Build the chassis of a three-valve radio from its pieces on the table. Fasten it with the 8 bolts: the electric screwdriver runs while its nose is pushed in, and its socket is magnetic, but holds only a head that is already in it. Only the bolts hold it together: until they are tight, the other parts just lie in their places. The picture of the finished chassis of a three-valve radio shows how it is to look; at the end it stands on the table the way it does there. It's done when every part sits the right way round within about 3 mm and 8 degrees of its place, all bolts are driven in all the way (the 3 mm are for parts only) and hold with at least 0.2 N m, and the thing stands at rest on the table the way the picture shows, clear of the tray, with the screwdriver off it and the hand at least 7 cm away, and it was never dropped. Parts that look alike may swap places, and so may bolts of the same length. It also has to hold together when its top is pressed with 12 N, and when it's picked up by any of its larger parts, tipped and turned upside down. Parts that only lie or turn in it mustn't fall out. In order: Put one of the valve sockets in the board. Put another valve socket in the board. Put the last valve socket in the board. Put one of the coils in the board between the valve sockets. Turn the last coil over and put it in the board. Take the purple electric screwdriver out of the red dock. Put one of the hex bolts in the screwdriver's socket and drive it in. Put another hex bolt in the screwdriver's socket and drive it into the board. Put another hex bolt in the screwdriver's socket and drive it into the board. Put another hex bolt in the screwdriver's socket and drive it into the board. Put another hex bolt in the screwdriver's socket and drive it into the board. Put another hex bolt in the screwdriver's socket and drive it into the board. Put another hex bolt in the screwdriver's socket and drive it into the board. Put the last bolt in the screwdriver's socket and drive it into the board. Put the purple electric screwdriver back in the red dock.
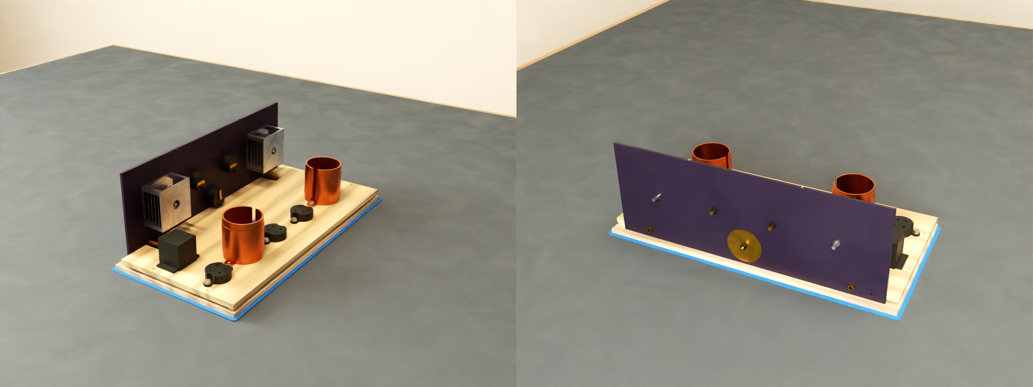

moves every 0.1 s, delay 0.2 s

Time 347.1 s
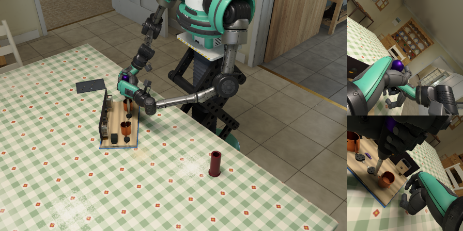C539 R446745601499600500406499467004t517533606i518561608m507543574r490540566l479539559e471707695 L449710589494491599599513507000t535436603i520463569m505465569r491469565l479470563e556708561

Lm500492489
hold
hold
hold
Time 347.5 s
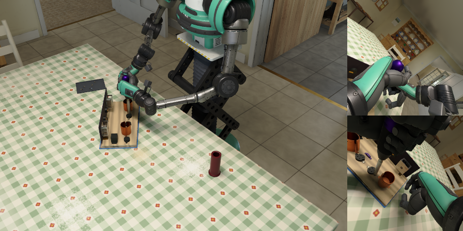C539 R446745601499600500406499467004t517533606i518561608m507543574r490540566l479539559e471707695 L449710589494491599599513507000t535436603i520463569m505465569r491469565l479470563e556708561

hold
hold
hold
hold
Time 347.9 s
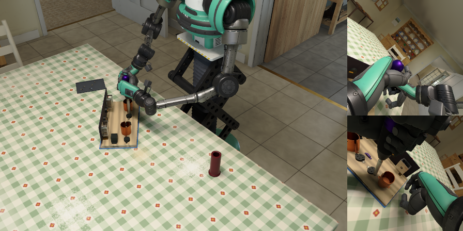C539 R446745601499600500406499467004t517533606i518561608m507543574r490540566l479539559e471707695 L449710589494491599599513507000t535436603i520463569m505465569r491469565l479470563e556708561

hold
hold
hold
hold
hold
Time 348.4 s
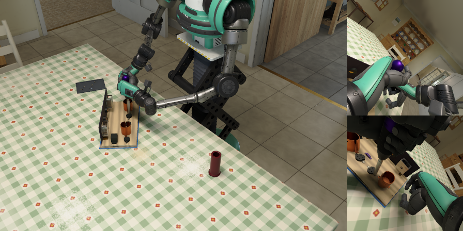C539 R446745601499600500406499467004t517533606i518561608m507543574r490540566l479539559e471707695 L449710589494492599599513507000t535436603i520463569m505465569r491469565l479470563e556708561

hold
hold
hold
hold
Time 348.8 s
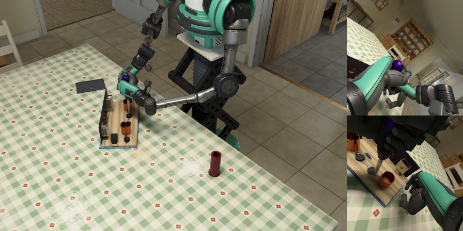C539 R446745601499600500406499467004t517533606i518561608m507543574r490540566l479539559e471707695 L449710589494492599599513507000t535436603i520463569m505465569r491469565l479470563e556708561

hold
Lm501492489
hold
hold
Lm500492489
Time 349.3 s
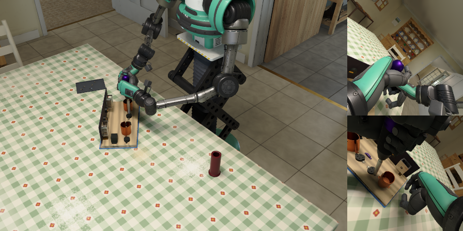C539 R446745601499600500406499467004t517533606i518561608m507543574r490540566l479539559e471707695 L449710589494492599599513507000t535436603i520463569m506465569r491469565l479470563e556708561

hold
hold
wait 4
Lm499492489
hold
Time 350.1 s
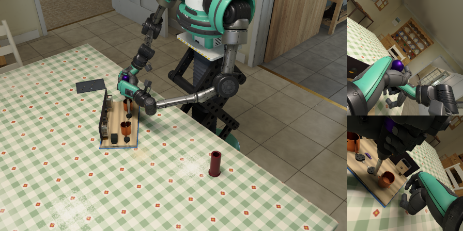C539 R446745601499600500406499467004t517533606i518561608m507543574r490540566l479539559e471707695 L449710589494492599599513507000t535436603i520463569m506465569r491469565l479470563e556708561

Lr499491487
hold
hold
hold
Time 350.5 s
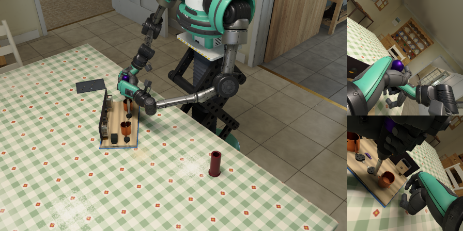C539 R446745601499600500406499467004t517533606i518561608m507543574r490540566l479539559e471707695 L449710589494492599599513507000t535436603i520463569m505465569r491469565l479470563e556708561

hold
hold
Lm500492489
hold
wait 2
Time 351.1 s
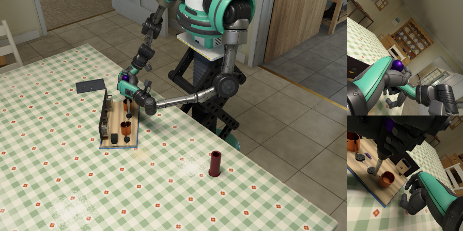C539 R446745601499600500406499467004t517533606i518561608m507543574r490540566l479539559e471707695 L449710589494492599599513507000t535436603i520463569m505465569r491469565l479470563e556708561

Li502491487
hold
hold
hold
hold
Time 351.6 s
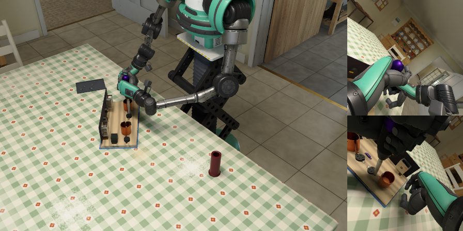C539 R446745601499600500406499467004t517533606i518561608m507543574r490540566l479539559e471707695 L449710589494492599599513507000t536436603i520463569m505465569r491469565l479470563e556708561

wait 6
Li501491486
hold
hold
hold
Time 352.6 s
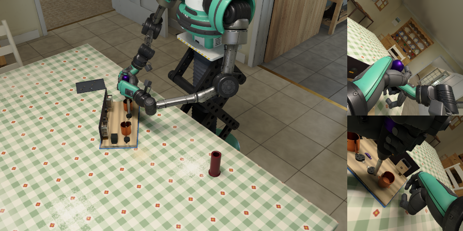C539 R446745601499600500406499467004t517533606i518561608m507543574r490540566l479539559e471707695 L449710589494492599599513507000t536436603i520463569m505465569r491469565l479470563e556708561

hold
hold
Li501491487
hold
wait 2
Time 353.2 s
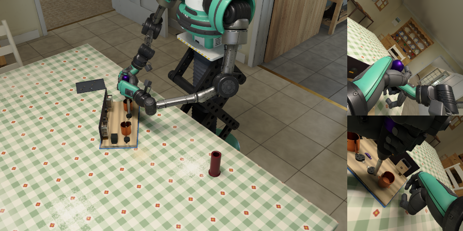C539 R446745601499600500406499467004t517533606i518561608m507543574r490540566l479539559e471707695 L449710589494492599599513507000t536436603i520463569m505465569r491469565l479470563e556708561

hold
hold
Ll499491485
hold
hold
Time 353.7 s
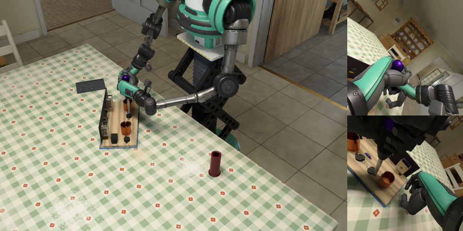C539 R446745601499600500406499467004t517533606i518561608m507543574r490540566l479539559e471707695 L449710589494492599599513507000t536436603i520463569m505465569r491469565l478470563e556708561

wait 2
Lm501492490l500490485
R498496501500501500500t500497500i499503500 L500501499
R494488504499504500500 L499503500
R488477508498507500500 L499504500
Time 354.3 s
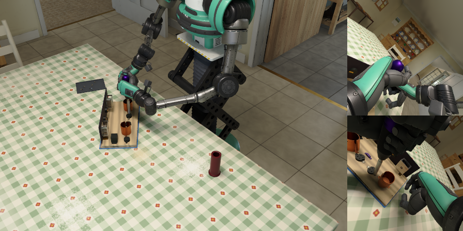C539 R446745601499600500406499467004t517533606i518561608m507543574r490540566l479539559e471707695 L449710589494492599599513507000t536436603i520463569m506464569r491469565l479470563e556708561

R482467512497510500500i500501500 L499505500501500500500m500492489
R474464517496514500500 L500505500
R467469522494518500500 L500504499
R462479526493522500500e496496508 L500504500501499499500m499492489
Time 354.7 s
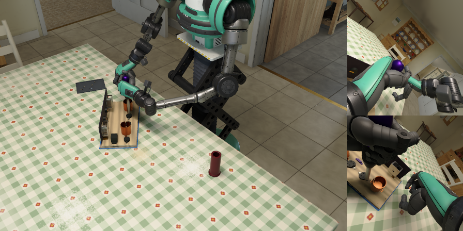C539 R440734605499600496402498479008t517530606i518564608m507543574r490540566l479539559e469706696 L449712589494491599599513507000t536436603i520463569m506464569r491469565l479470563e556708562

R458491528493524501500
R456498529493526501500
R456501529492526500500
R457504528492525500500e501500503 L500503499
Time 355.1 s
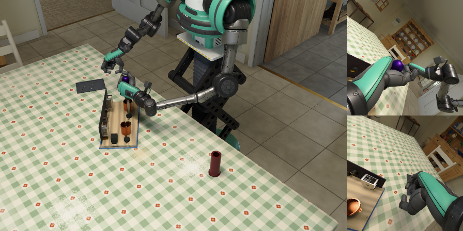C539 R423727615496599487401498511008t517530606i518564608m507543574r490540566l479539559e469705699 L449712589494491599599513507000t536436603i520463569m505464569r491469565l479470563e556708562

R460512527493524501500 Ll500490485
R466524523495521501500 L500503500
R475536517496515501500 L500503500
R482542512497511501500
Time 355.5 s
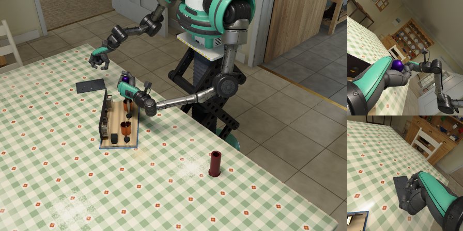C539 R406730627490597478411501545008t517530606i518564608m507543574r490540566l479539559e470705700 L449712589494491599599513507000t536436603i520463569m505464569r491469565l479470563e556708562

R487542508498508501500e506503499
R489537506498507501500 L500503499
R490531506498506501500
R493525505499504500500 L500503500
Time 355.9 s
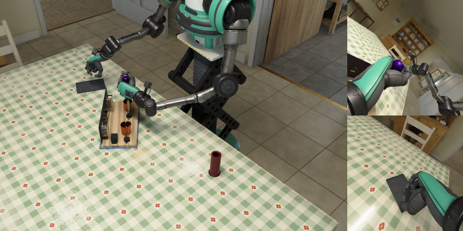C539 R397749632486596476420503559008t517530606i518564608m507543574r490540566l479539559e473707699 L449712589494491599599513507000t536436603i520463569m505464569r491469565l479470563e556708562

R496520502 L500503500
R499513500
R500506500
hold
